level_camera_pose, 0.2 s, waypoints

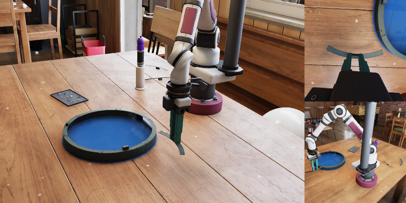R 83 510 884, 0 100 0, -42 0 91, 17. Camera 585, 1 41 91, 100 -3 0
R521628471500600500458500591017

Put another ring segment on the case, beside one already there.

R514626480499600501473499596012
